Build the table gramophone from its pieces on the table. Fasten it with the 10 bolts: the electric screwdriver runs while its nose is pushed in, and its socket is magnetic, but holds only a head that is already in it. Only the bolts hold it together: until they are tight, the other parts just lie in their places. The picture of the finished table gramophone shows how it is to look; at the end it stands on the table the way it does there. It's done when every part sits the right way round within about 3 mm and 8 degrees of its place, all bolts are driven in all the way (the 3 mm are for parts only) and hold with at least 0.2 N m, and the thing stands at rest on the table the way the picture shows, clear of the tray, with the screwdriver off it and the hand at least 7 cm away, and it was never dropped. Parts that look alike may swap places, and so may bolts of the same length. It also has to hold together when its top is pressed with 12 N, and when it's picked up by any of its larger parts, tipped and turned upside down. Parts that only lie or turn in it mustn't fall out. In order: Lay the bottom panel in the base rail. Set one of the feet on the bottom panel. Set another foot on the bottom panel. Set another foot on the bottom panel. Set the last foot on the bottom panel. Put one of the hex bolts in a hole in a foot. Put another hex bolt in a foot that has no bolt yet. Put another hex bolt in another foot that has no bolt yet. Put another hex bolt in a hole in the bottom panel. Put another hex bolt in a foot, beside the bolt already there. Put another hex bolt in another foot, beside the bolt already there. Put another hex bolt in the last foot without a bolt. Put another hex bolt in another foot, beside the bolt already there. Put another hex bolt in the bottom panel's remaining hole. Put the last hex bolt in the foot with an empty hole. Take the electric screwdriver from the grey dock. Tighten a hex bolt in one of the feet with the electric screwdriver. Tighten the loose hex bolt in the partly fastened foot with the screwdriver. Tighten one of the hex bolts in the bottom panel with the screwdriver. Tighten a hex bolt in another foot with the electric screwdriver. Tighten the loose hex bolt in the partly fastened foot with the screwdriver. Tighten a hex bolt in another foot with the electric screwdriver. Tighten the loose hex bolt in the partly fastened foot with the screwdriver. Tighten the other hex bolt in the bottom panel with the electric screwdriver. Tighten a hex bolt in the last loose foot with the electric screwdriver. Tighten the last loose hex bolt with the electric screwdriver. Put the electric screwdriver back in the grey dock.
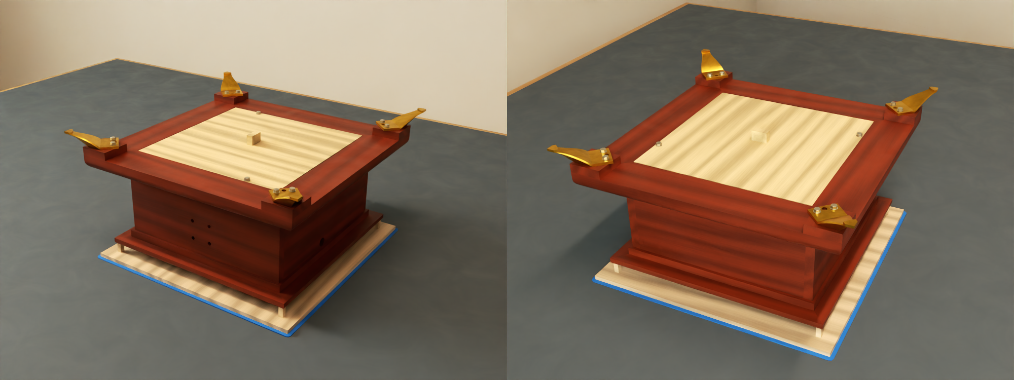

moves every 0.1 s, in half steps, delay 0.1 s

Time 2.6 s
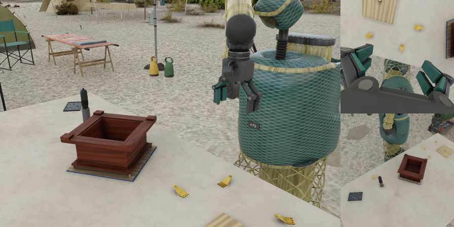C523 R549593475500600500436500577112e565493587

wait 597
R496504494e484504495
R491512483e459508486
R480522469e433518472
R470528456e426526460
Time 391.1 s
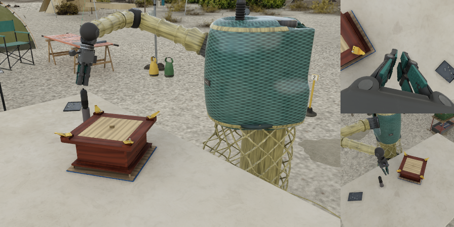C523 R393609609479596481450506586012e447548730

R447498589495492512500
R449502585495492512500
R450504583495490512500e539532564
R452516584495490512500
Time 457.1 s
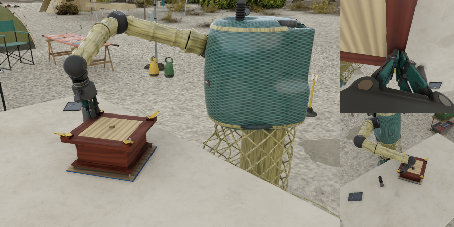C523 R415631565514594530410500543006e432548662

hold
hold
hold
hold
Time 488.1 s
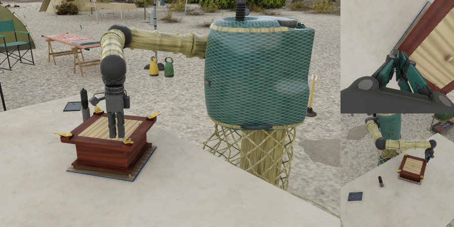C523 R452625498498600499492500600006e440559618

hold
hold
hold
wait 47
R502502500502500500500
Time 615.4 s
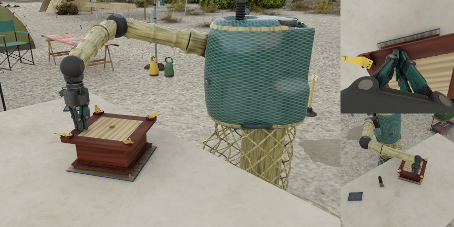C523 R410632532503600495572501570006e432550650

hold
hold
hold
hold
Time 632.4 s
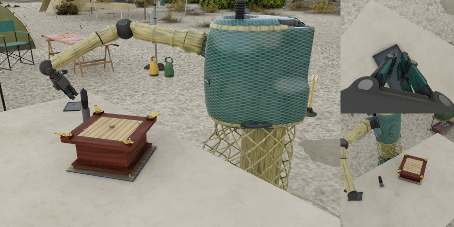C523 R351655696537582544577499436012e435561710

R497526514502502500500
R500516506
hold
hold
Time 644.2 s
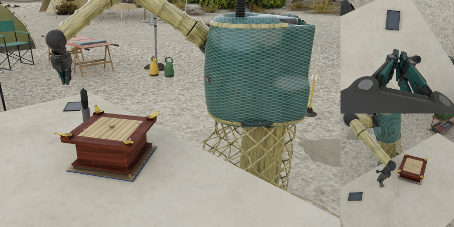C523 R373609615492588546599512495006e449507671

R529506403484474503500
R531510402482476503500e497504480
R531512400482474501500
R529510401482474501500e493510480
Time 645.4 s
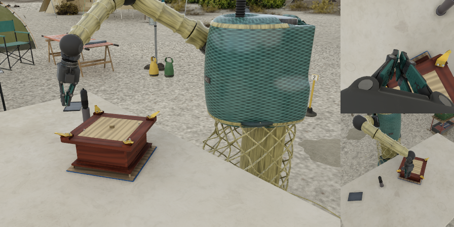C523 R391614551476597501587521545006e446513654

R525512405484474495500
R525520409484474495500e482546467
R522532423486480495500
R517542445490484495500
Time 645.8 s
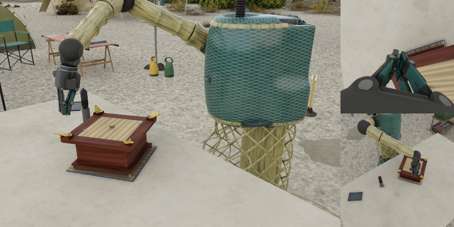C523 R396616531481597487578523559006e442521647

R508542468e487536485
R501538488496496500500
R498524498
R500508502500500500500
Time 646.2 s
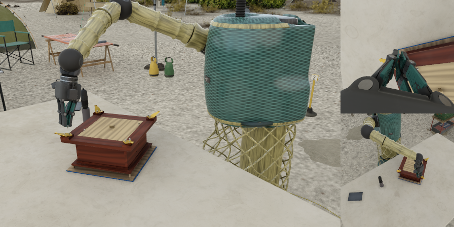C523 R398625523484597481573525563006e440529642

hold
hold
hold
hold
hold
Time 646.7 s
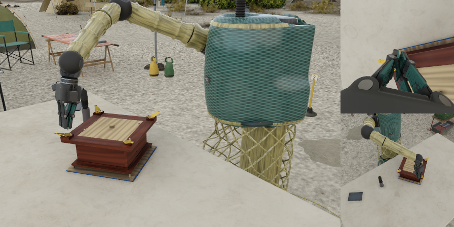C523 R398626523484597481573525563006e440529642

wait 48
R502502498
R504506496
R506508494
R506506492
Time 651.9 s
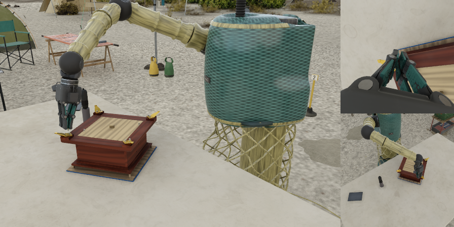C523 R399627522484597481573525563006e440529642

R504506494
hold
R500504500
R502504500
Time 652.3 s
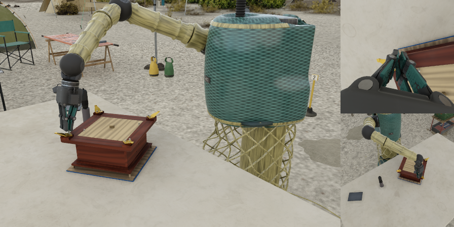C523 R399628521484597481573525563006e440530640

hold
R502502498
R502502498498500500500
R500504500492500496500
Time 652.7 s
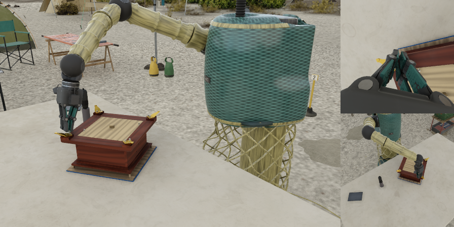C523 R400628521484597481573525563006e440530640

R500504502486500491500
R498506502485500489500e478532541
R498506502485500489500
R498506502485500489500
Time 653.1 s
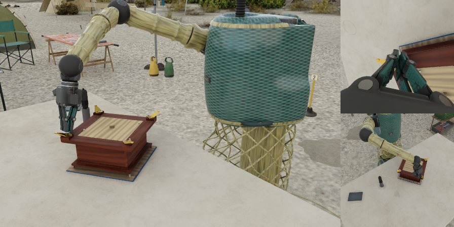C523 R399629522490595472575526561006e437534646

R498506502485500489500
hold
hold
hold
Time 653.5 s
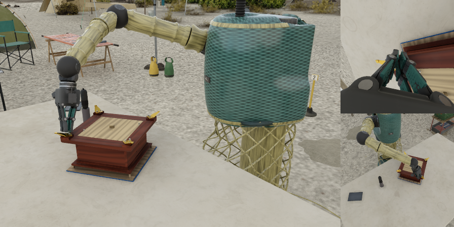C523 R399630522496593463577527559006e434539653

hold
R500500500
hold
hold
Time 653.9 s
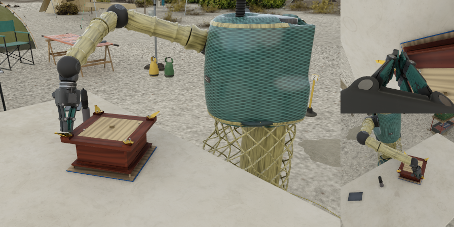C523 R399630522495593464577527559006e434539653

hold
hold
hold
hold
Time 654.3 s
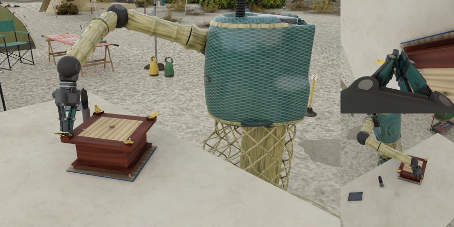C523 R399630522495593464577527559006e434539653

hold
hold
hold
hold
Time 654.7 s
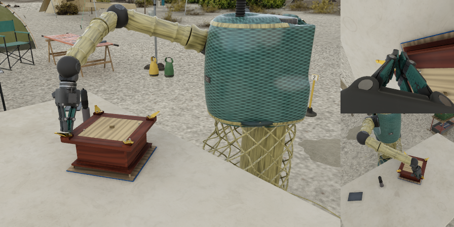C523 R399630522495593464577527559006e434539653

hold
hold
hold
hold
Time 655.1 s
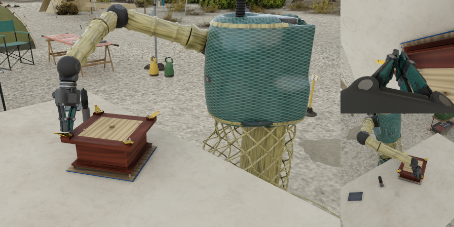C523 R399630522495593464577527559006e434539653

hold
hold
hold
hold
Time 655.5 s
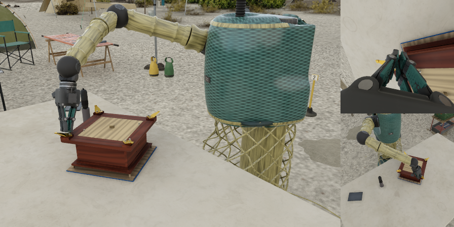C523 R399630522495593464577527559006e434539653

hold
hold
hold
hold
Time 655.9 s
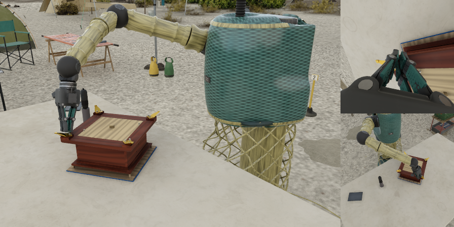C523 R399630522495593464577527558006e434539653

hold
hold
hold
hold
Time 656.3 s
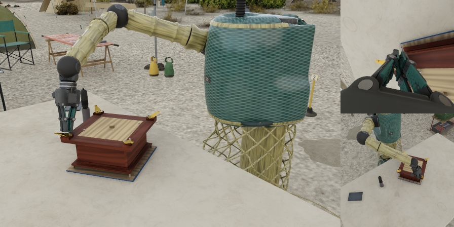C523 R399630522495593464577527559006e434539653

hold
hold
hold
hold
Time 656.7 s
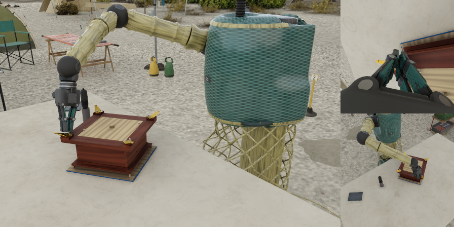C523 R399630522495593464577527559006e434539653

hold
hold
hold
hold
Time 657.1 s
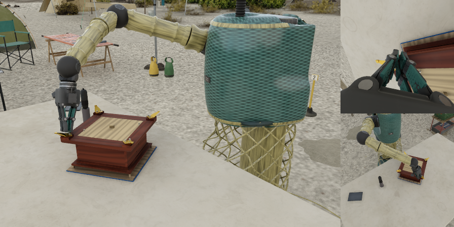C523 R399630522495593464577527559006e434539653

hold
hold
hold
hold
hold
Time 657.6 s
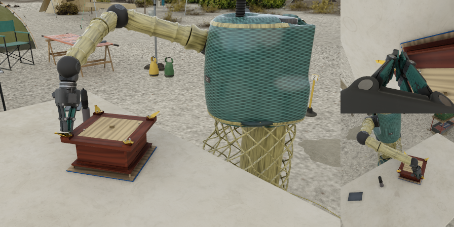C523 R399630522495593464577527559006e434539653

hold
hold
R500500500500500500514
R500500500500500500506
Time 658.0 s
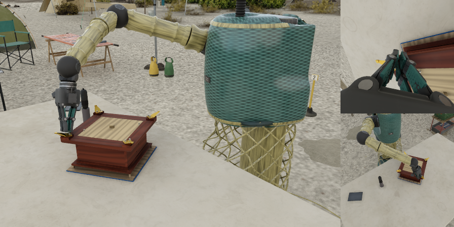C523 R399630522495593464577527559006e434539653

hold
hold
hold
hold
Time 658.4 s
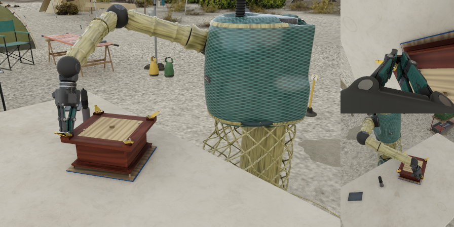C523 R399630522495593464577527558012e434539653

hold
hold
hold
hold
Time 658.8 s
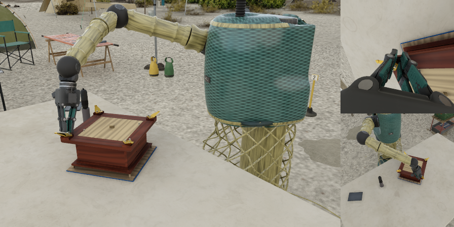C523 R399630522495593464577527558012e434539653

hold
hold
hold
hold
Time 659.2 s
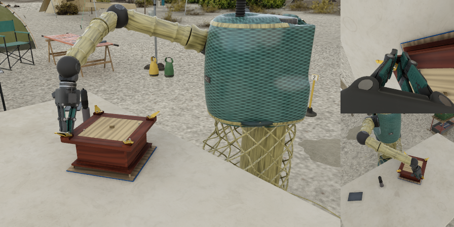C523 R399630522495593464577527558012e434539653

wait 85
R502492500
R500478502
R497464512502494500500
R497460528504484500500e498498530
R493464548504474500540
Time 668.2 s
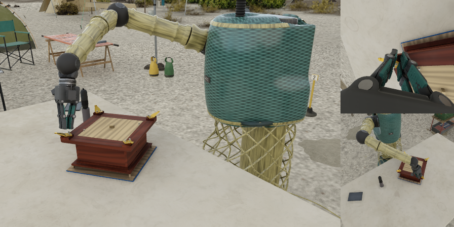C523 R399626523496593464576527560012e434537654

R488472569506464498500
R488478583508456500500e491516564
R489486594512448501500
R487490597512444503500e493518564
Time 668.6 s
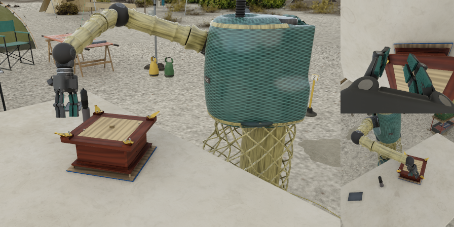C523 R397620537504595468558524578054e433539666

R485488601512444503500
R485492603512444505500e499510562
R487492601510444505500
R489494602510444507500e505506558
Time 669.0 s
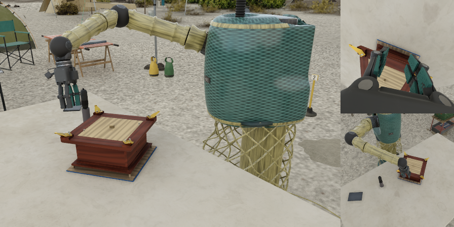C523 R394617559512597479521518596052e433541680

R487494601510444507500
R489492602510442509500e509502563
R493490604508442508500
R495492604505444510500e516498575
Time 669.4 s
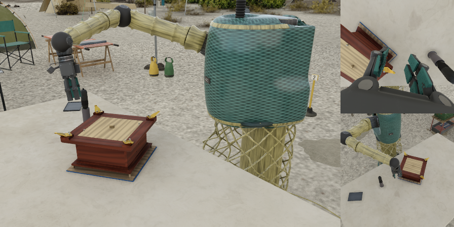C523 R392616580513599490479512597052e434542694

R493492604505444510500
R491494604505442510500e522504577
R491496602503442510500
R493500594501446510500e526512579
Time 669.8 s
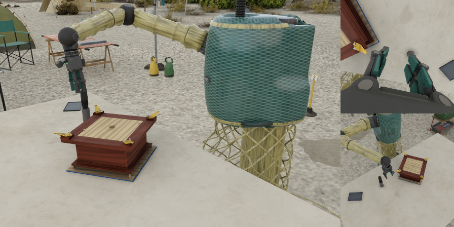C523 R391614603507600498440506580052e439542711

R494502582502454508500
R497510564502466506500
R498516540500478504500
R501514520500488502500e507516520
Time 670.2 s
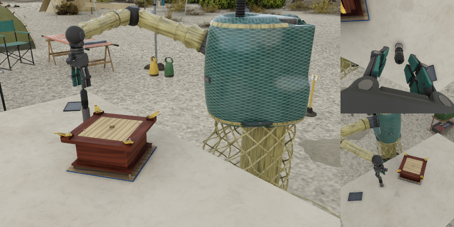C523 R389615621501600500416501555052e445544726

hold
R500500500
hold
hold
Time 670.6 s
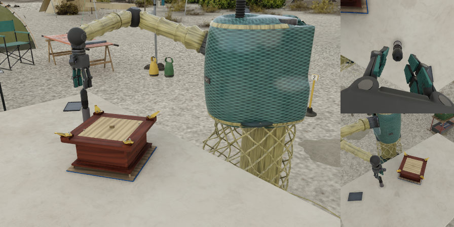C523 R389617623500600499413501550052e446546729

hold
hold
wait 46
R500508500
R500520500
